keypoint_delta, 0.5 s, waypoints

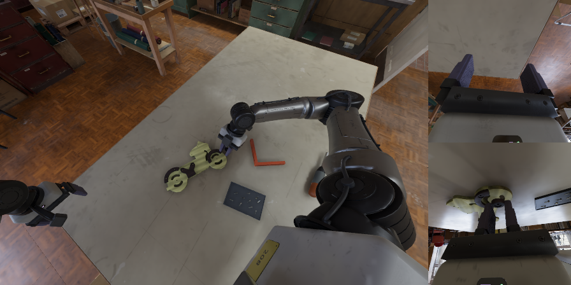R 51 555 260, -27 91 -32, 76 0 -64, 21. L -475 501 42, 0 100 0, -60 0 -80, 91. Base. Head -45 62. Camera 620, 0 88 47, 100 0 0

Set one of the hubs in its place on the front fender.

R457526473508498491490499507 L501500500499499500499500500 E501500
